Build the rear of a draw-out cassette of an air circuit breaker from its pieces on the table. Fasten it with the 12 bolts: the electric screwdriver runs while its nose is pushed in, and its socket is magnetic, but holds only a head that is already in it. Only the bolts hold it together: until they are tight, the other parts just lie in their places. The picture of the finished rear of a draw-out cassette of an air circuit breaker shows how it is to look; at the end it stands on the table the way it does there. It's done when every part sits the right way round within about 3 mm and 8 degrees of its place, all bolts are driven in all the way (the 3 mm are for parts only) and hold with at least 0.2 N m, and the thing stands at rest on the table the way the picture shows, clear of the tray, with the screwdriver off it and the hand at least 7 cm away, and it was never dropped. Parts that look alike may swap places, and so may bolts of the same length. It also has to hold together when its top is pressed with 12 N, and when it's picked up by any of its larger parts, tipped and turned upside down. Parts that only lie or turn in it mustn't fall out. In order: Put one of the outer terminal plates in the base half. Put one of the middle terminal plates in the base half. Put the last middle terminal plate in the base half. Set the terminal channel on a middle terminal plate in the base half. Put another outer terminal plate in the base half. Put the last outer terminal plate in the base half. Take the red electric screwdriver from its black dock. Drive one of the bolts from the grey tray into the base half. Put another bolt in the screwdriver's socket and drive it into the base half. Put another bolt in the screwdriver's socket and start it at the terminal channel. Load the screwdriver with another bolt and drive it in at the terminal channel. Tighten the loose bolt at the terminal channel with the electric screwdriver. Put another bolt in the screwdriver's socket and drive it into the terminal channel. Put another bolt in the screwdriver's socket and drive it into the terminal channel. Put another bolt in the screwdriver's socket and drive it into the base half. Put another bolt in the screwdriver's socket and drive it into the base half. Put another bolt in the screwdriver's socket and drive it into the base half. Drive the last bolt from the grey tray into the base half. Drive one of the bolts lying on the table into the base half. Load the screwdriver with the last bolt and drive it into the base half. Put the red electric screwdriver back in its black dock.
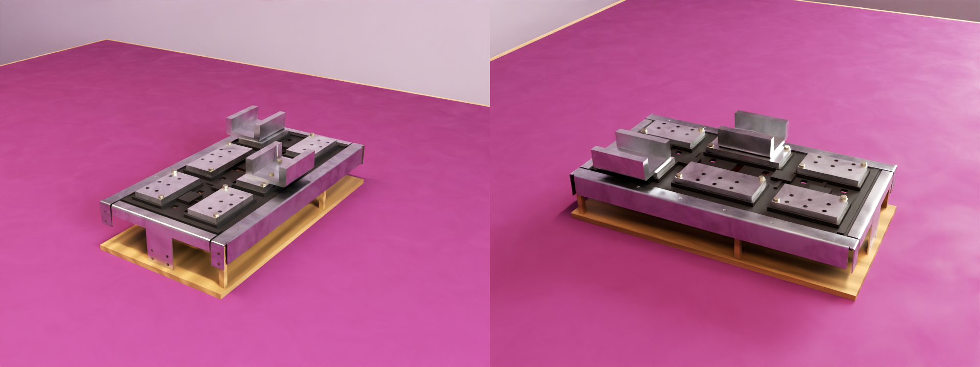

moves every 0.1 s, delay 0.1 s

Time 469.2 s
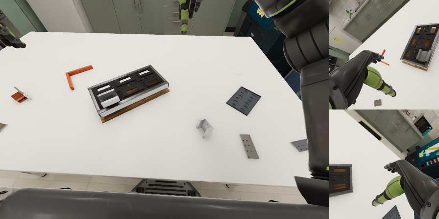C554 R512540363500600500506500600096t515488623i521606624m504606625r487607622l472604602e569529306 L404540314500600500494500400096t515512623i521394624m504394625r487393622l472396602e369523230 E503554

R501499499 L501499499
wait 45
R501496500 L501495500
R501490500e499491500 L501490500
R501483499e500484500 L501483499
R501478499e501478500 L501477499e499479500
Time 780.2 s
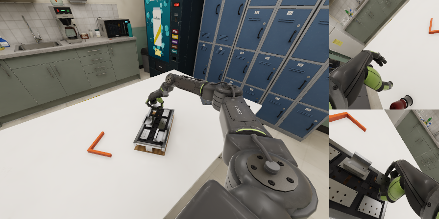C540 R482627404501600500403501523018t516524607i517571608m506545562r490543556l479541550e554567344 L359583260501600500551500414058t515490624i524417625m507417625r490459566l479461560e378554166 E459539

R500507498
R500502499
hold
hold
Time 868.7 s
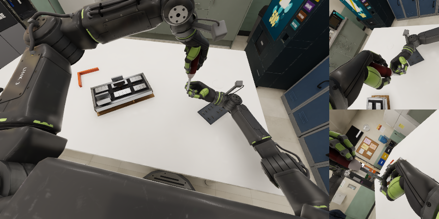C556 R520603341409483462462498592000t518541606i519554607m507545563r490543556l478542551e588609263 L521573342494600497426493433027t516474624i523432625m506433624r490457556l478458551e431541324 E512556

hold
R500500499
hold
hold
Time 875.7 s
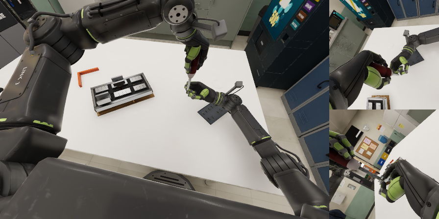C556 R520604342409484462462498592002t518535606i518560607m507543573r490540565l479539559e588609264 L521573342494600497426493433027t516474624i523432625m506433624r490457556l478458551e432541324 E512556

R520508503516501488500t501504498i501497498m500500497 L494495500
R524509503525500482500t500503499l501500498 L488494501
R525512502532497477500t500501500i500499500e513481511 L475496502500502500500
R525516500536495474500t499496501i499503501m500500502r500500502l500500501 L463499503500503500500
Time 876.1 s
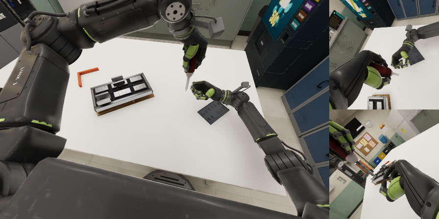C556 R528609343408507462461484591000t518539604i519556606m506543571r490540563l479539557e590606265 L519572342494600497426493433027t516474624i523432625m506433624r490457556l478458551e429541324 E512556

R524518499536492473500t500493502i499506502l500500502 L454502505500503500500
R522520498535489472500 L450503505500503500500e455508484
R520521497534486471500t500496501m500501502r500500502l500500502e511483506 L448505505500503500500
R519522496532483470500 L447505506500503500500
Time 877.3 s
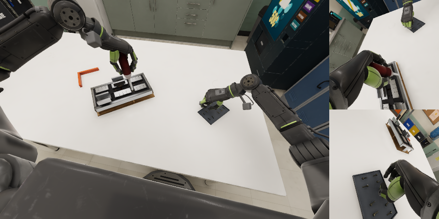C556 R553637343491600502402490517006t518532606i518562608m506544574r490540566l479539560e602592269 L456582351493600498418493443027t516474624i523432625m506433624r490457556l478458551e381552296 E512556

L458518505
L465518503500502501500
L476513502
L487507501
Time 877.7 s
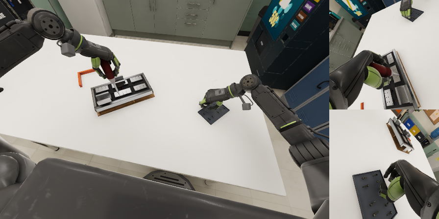C556 R553638343491600502402491517006t518532606i518562608m506544574r490540566l479539560e602592269 L438590353493600498416493446027t516474624i523432625m506433624r490457556l478458551e374554285 E512556

L496502499
L499500499
hold
hold
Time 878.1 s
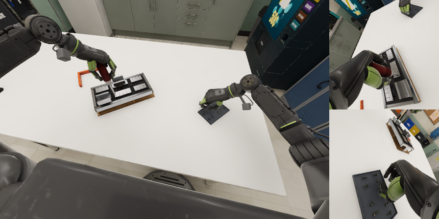C556 R553638343491600502402490517006t518532606i518562608m506544574r490540566l479539560e602592269 L434593354493600498416493447027t516474624i523432625m506433624r490457556l478458551e373554283 E512556

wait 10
Lt500487497
hold
hold
hold
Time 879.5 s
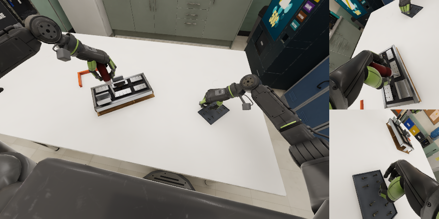C556 R553638343491600502402490517006t518532606i518562608m506544574r490540566l479539560e602592269 L434593354493600498416493446027t516474624i523432625m506433624r490457556l478458551e373554283 E512556

hold
hold
hold
hold
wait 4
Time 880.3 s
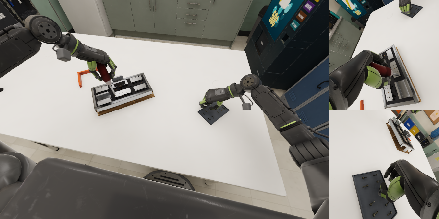C556 R553638343491600502402490517006t518532606i518562608m506544574r490540566l479539560e602592269 L434593354493600498416493446027t516474624i523432625m506433624r490457556l478458551e373554283 E512556

hold
hold
hold
hold
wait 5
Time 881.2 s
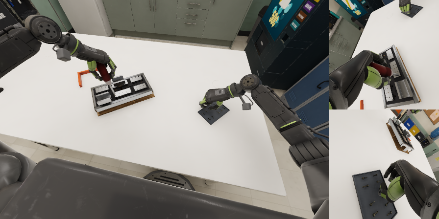C556 R553638343491600502402490517006t518532606i518562608m506544574r490540566l479539560e602592269 L434593354493600498416493446027t516474624i523432625m506433624r490457556l478458551e373554283 E512556

hold
hold
hold
hold
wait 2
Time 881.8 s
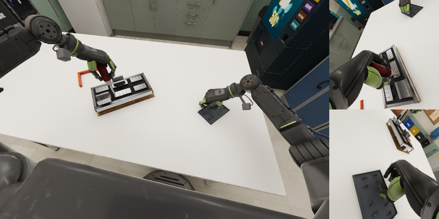C556 R553638343491600502402490517006t518532606i518562608m506544574r490540566l479539560e602592269 L434593354493600498416493446027t516474624i523432625m506433624r490457556l478458551e373554283 E512556

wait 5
L501498498
L501500498
L501501499
L501502499
L501502499
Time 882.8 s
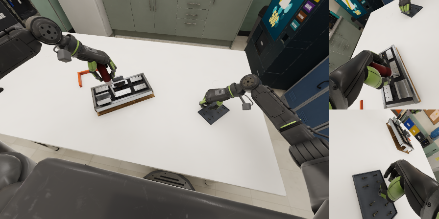C556 R553638343491600502402490517006t518532606i518562608m506544574r490540566l479539560e602592269 L434594354493600498416493446027t516474624i523432625m506433624r490457556l478458551e373554283 E512556

L501502498
L501501499
L501501499
L501501498
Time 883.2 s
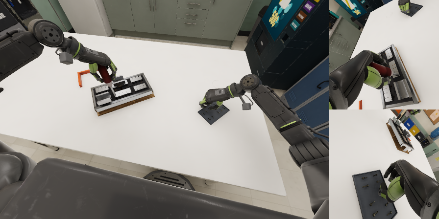C556 R553638343491600502402490517006t518532606i518562608m506544574r490540566l479539560e602592269 L434595354493600498416493446027t516474624i523432625m506433624r490457556l478458551e373555283 E512556

L501500498
L501499499
hold
hold
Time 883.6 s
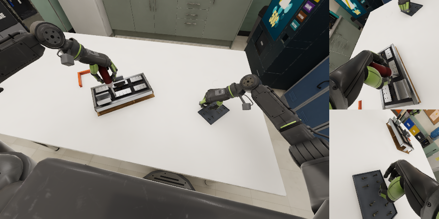C556 R553638343491600502402490517006t518532606i518562608m506544574r490540566l479539560e602592269 L434597354493600498416493446027t516474624i523432625m506433624r490457556l478458551e373555283 E512556

L501498498
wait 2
L501498499t500483495i499507498m500508496
L501500499t501478493i499510498m500511496
L501503499t501477492m500511495
L500505499t502474491i499512497m500514495
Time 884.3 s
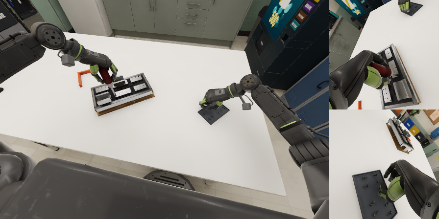C556 R553638343491600502402490517006t518532606i518562608m506544574r490540566l479539560e602592269 L434597354493600498416493446026t516474624i523433625m506433623r490457556l478458551e373555283 E512556

L500505499
L500504499
L500504498
L500504498
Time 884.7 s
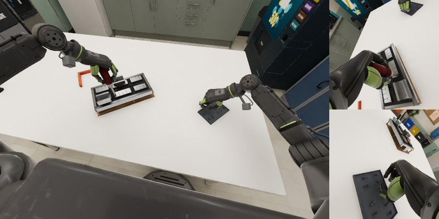C556 R553638343491600502402490517006t518532606i518562608m506544574r490540566l479539560e602592270 L434598354493600499416493446026t516474624i524434625m507433624r490457556l478458551e373555283 E512556

L500504498
hold
L500505498
hold
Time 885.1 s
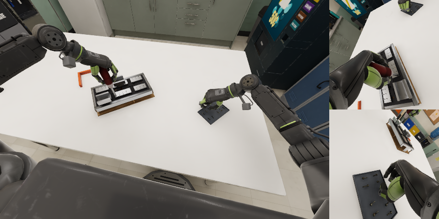C556 R553638343491600502402490517006t518532606i518562608m506544574r490540566l479539560e602592270 L434598354493600499416493446026t516474624i524434625m507433624r490457556l478458551e373555283 E512556

hold
hold
hold
Lt503474491
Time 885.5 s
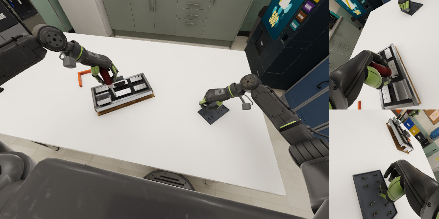C556 R553638343491600502402490517006t518532606i518562608m506544574r490540566l479539560e602592270 L434598354493600499416493446026t516474624i524434625m507433624r490457556l478458551e373555283 E512556

hold
L500504498
hold
L500504498e501512501
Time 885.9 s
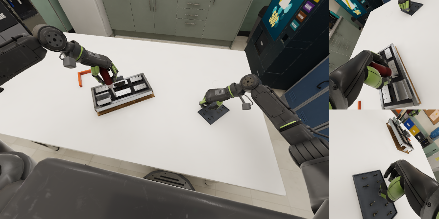C556 R553638343491600502402490517006t518532606i518562608m506544574r490540566l479539560e602592270 L434598354493600499416493446026t516474624i524434625m507434624r490457556l478458551e373555283 E512556

hold
L500505498
Li498511497
hold
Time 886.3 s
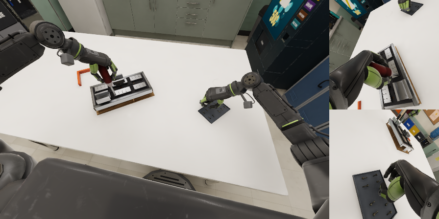C556 R553635343491600502402490517006t518532606i518562608m506544574r490540566l479539560e602591270 L434596354493600499416494446026t516474624i524434625m507434624r490457556l478458551e373556283 E512556

hold
L500505498
hold
hold
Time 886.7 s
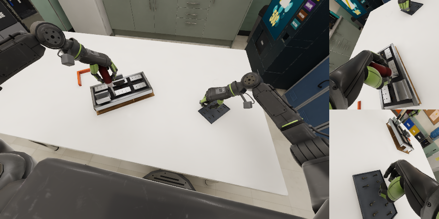C556 R553635343491600502402490517006t518532606i518562608m506544574r490540566l479539560e602591270 L434596354493600499416493446026t516474624i524434625m507434624r490457556l478458551e373556283 E512556

hold
hold
L500505498
Rt500499500i500501500
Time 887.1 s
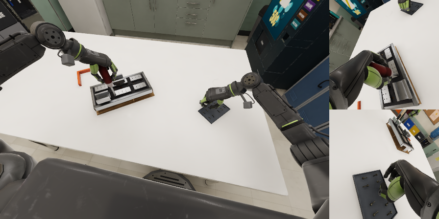C556 R553635343491600502402490517006t518532606i518562608m506544574r490540566l479539560e602591270 L434596354493600499416493446026t516474624i524434625m507434624r490457556l478458551e373556283 E512556

R500502499 Lt503473491
R500505498
R499508497 L500505498
R499509496
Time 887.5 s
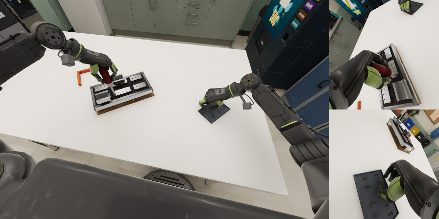C556 R553637343491600502402490517007t518531606i518563608m506544574r490540566l479539560e602592270 L434597354493600499416493446026t516474624i524434625m507434624r490457556l478458551e373556283 E512556

R499509496
R500507497
R500505499 L500505498
hold
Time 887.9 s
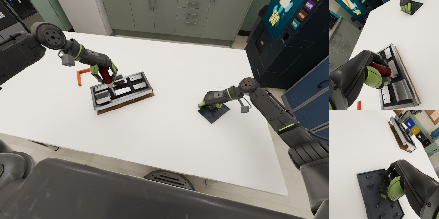C556 R552641342491600502402490517007t518531606i518563608m506544574r490540566l479539560e602593269 L434597354493600499416493446026t516474624i524434625m507434624r490457556l478458551e373556283 E512556

hold
hold
R500501499 L500505498
Rt500499501
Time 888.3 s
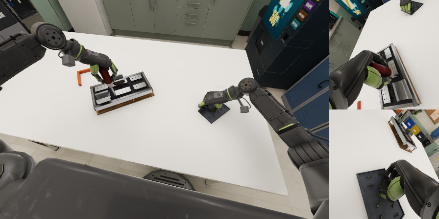C556 R552641342491600502402490517007t518531606i518563608m506544574r490540566l479539560e602594269 L434597354493600499416493446026t516474624i524434625m507434624r490457556l478458551e373556283 E512556

L500505498
R500501500500500501500t500501500i500499499
R500502499t500503499i500496498m500500498r500500498l500500499 L500505498499501500500t494474491i499512497
R500502499t500505499i500495498m500500497r500500497l501500497 L501506497t489475491
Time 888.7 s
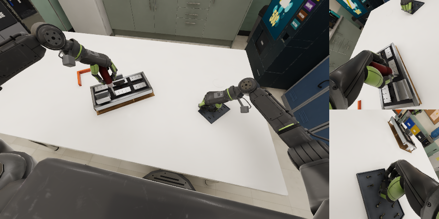C556 R552641342490599502402490517007t518532605i518563607m506544574r490540566l479539560e602594269 L434597355493600499416494445024t526473623i523433625m506435624r490457556l478458551e373556283 E512556

Rt501505499i501495498m500500497
Rt501504499i501496499m500500497r500500497 Lt492474491
R500502500t500503499m500500497r500500497l501500497 Li499510497
Rt500503500i500498500m500500497
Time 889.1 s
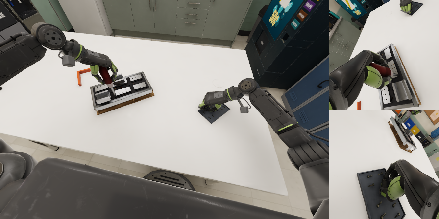C556 R552641342490599502402490517000t518537604i519557605m506544570r490540563l479539557e601594269 L434597354493600499416494446025t519475624i523434625m506434624r490457556l478458551e373556283 E512556

R499502499m500500497r500500497
Rt500500502i500499501m500500497r500500497l500500498
R500502500i500500501m500500497
R500503500t500499502r499501499l500501499 Lt495473491
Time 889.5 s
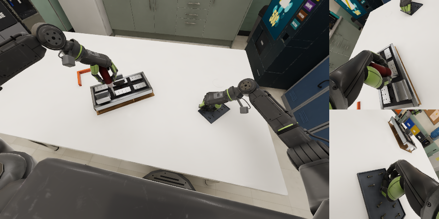C556 R552642342490599503402490517000t518539604i519556606m506544566r491540559l479539554e601594269 L434597355493600499416494447025t519475624i524435625m506434624r490457556l478458551e373556284 E512556

Rt500497502i499502501m500500501r499502501l500501501
Rt500498502i500501501r500501501 Lt494474491i499509498
Rt500499500i500500501m500500501r501499500l500499500 L499505499
R500502499t500498502i500500501m500500508r500499506l500499505
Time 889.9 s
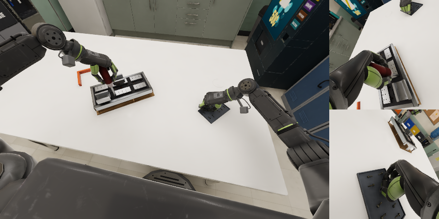C556 R552642342490599503402490517000t518539604i519557606m506544566r490541560l479540554e601594269 L434597355494600499416494447025t519475624i524435625m506434624r490457556l478458551e373556284 E512556

R500503499t500501501i500498500m500500506r500500505l500499504 L499506499
Rt500503500i500496499m500500501r499501501l500501501
Rr500500497l501501497
Rt500503500r500500497 Lt494474491
